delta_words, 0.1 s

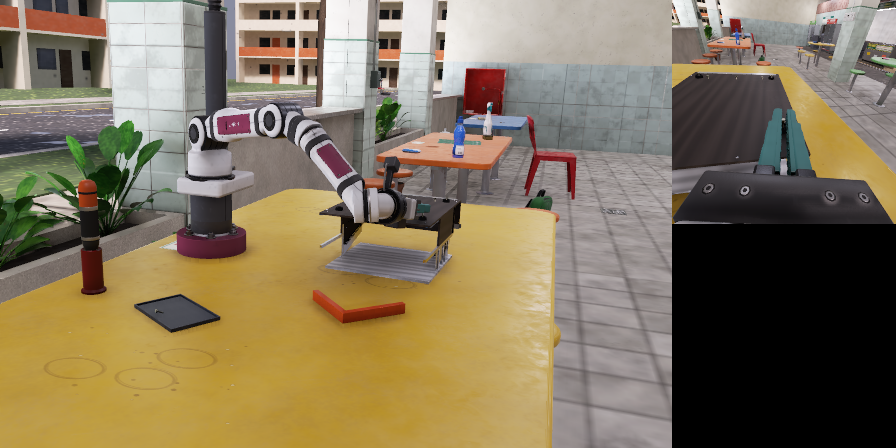R 189 267 1285, 54 18 83, 84 1 -55, 6. Camera 1193, 1 23 97, 100 -3 0

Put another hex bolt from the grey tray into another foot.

R down 4 close 6
